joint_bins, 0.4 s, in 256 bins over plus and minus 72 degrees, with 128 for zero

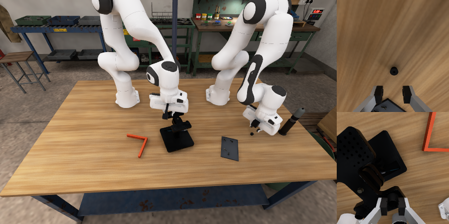R joints -7 -5 49 146 8 37 -129, 393 -59 189, 0 1 -100, -26 -97 -1, 17. L joints -16 9 -1 160 1 11 -78, 416 471 66, 0 0 -100, 87 50 0, 32. Camera 991 -105 770, -72 5 -69, 6 100 1

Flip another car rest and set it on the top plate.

128 128 128 128 128 128 128 89 128 128 128 128 128 128 128 102
